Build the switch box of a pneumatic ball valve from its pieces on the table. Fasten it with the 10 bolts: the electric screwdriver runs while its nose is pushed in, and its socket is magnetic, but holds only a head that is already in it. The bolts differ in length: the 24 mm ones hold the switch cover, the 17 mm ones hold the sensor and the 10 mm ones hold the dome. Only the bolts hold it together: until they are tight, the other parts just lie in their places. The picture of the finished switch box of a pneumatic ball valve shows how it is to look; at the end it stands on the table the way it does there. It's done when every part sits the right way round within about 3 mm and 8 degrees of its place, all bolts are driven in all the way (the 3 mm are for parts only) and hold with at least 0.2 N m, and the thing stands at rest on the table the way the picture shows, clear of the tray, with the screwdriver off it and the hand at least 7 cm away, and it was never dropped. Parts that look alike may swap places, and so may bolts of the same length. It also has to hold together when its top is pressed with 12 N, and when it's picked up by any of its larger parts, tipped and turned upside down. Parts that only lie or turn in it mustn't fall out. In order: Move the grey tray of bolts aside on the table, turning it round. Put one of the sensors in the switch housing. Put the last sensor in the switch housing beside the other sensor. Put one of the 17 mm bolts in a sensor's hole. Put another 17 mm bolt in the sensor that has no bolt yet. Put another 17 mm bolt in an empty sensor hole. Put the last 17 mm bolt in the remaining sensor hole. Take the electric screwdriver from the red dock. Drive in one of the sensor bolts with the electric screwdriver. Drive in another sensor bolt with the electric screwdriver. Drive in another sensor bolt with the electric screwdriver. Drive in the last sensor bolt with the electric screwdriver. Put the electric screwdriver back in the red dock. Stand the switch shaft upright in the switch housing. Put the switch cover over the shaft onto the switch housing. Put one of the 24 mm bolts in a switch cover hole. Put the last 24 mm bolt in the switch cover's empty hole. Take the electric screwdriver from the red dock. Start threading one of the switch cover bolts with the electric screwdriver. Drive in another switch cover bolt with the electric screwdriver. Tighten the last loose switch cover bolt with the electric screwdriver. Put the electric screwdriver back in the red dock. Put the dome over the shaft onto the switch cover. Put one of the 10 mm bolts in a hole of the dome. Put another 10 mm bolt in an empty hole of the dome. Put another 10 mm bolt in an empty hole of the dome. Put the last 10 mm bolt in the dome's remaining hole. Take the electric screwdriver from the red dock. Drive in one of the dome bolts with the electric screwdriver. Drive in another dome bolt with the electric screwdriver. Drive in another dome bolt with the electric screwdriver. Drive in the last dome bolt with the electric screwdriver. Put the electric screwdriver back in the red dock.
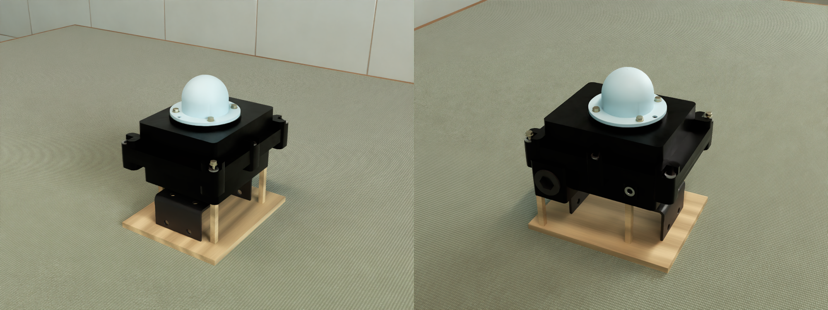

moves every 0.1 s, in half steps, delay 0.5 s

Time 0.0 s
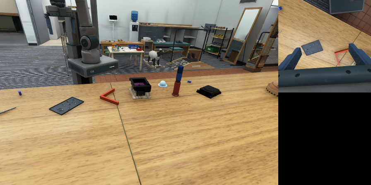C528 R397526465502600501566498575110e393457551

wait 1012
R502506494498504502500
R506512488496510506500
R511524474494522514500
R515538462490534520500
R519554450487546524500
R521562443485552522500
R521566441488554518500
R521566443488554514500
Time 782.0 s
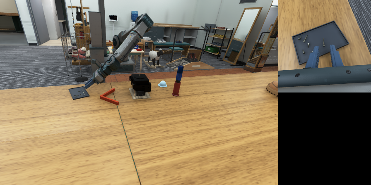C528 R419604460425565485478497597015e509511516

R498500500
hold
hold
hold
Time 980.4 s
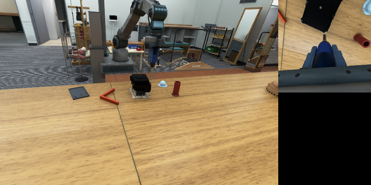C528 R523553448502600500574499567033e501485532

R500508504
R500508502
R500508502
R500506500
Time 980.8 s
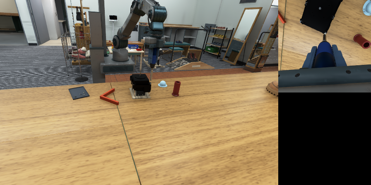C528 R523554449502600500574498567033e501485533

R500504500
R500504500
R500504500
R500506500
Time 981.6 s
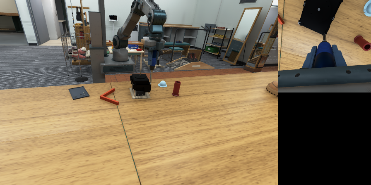C528 R523557449502600500574499567033e501485533

R500506500
R500506500
hold
hold
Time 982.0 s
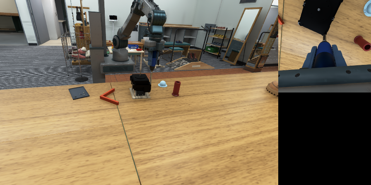C528 R523558449502600500574498567033e501485532

R500506500
hold
hold
R500508500
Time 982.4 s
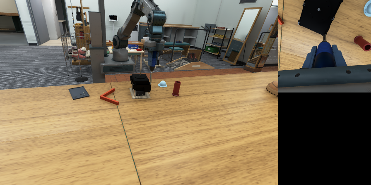C528 R523558449502600500574498567033e501485532

hold
hold
hold
R500508498
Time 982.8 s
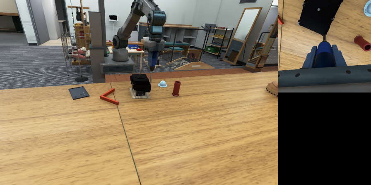C528 R523558449502600500574498567033e501485532

hold
hold
hold
R500508500
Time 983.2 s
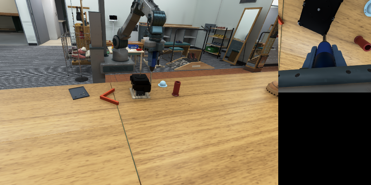C528 R523558449502600500574498567033e501485532

hold
R500508500
hold
R500508500
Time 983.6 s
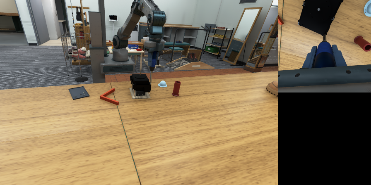C528 R523558449502600501574498567033e501485532

hold
hold
R502508500
hold
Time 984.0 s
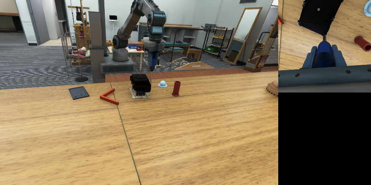C528 R523559449502600500574498567033e501485532

hold
R500508500
hold
hold
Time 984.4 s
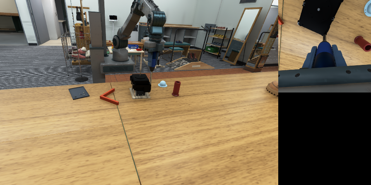C528 R523559449502600500574498567033e502485532

R500508500
R498508500
hold
R500508500
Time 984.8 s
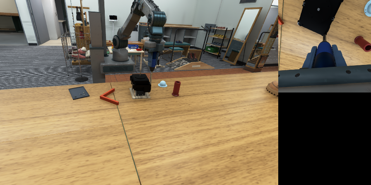C528 R523559449502600500574498567033e502485532

hold
hold
R500508500
hold
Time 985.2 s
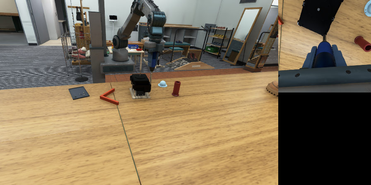C528 R523559449502600500574498567033e501485532

hold
R500508500
hold
R500510500
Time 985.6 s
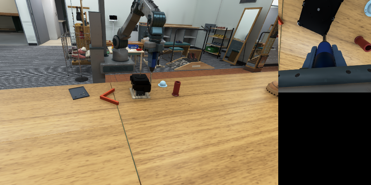C528 R523559449502600500574498567033e502485532

hold
R500510500
R500510498
R500510498
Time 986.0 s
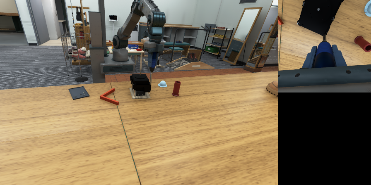C528 R523560449502600500574498567033e502485532

R500512498
hold
R500500500500500500500
hold
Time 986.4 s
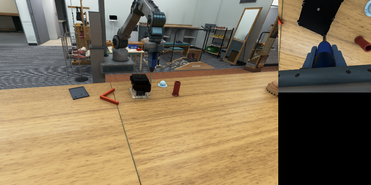C528 R523560449502600500574499567033e502486532

R500502500
hold
hold
hold
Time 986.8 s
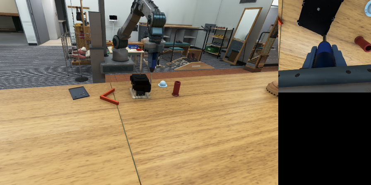C528 R523560449502600500574498567033e502486532

hold
R500504500
R500502500
R500500500
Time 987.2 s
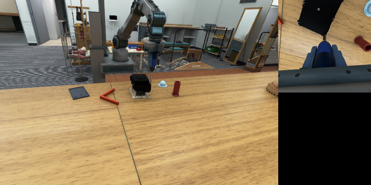C528 R523559449502600501574498567033e501486532

hold
hold
hold
hold
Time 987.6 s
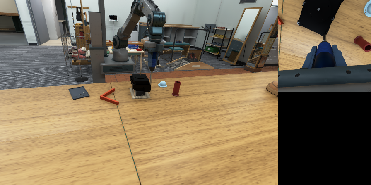C528 R523559449502600501574498567033e501485532

hold
hold
hold
hold
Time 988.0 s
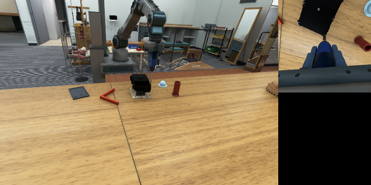C528 R523559449502600501574498567033e501485532

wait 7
R500504500
R500506500
hold
R500506500
R500508500
hold
hold
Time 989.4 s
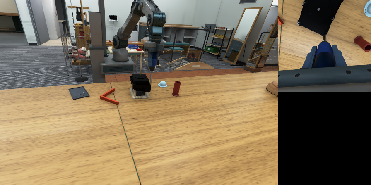C528 R523559449502600500574498567033e501485532

hold
R500508500
hold
hold
hold
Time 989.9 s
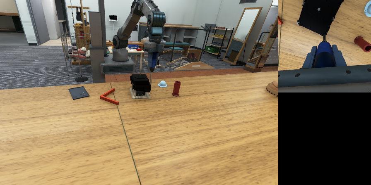C528 R523559449502600500573498568033e501485532

hold
hold
hold
hold
Re492498496
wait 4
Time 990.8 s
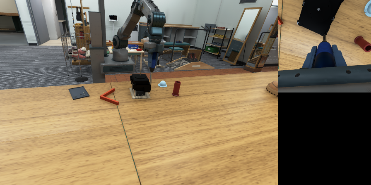C528 R523560449502600500574498567033e501485532

hold
hold
hold
hold
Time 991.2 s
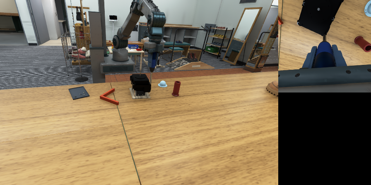C528 R523560449502600500574498567033e500485532

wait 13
R500504498
R500502498
R500494500500502500500
R498482504500504500500
R490464510500510500500
R480444520502516498500
R465440529502526496500
R457446537504536496500
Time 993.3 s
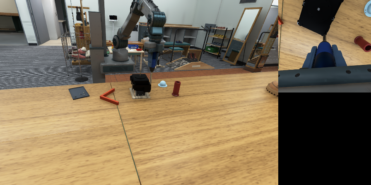C528 R523559449502600501575498567033e500485532

R449456545506542498500
R445468549506546498500
R443484551504548500500
R441496551502548502500
